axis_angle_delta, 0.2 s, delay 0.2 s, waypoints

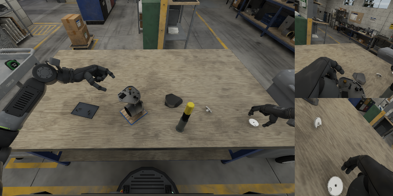R 407 -629 809, -1 0 -100, 92 38 -1, 65, tips 14 7 125, 24 87 125, 6 86 125, -10 40 65, -21 39 58. L 476 179 1032, -20 -79 -58, -94 33 -12, 43, tips 16 -7 124, 15 -86 125, 6 -44 74, -10 -40 66, -21 -39 60. Base. Head 0 50. Camera 78 -1 1410, 63 0 -78, 0 -100 0

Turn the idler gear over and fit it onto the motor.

right position: -0.1 -0.1 -0.2; rotation: 0.59 0.17 0.79 0.2; gripper: 6.8; thumb: 0.0 -0.1 0.0; index: 0.0 0.1 0.0; middle: 0.0 0.3 0.0; ring: 0.0 0.0 0.0; little: 0.0 0.0 0.1
left position: 0.0 0.0 0.0; gripper: 4.3; thumb: 0.0 0.0 0.0; index: 0.0 0.0 0.0; middle: 0.0 0.0 0.0; ring: 0.0 0.0 0.0; little: 0.0 0.0 0.0
base: 0.0 0.1 0.0
head: -0.5 -0.2
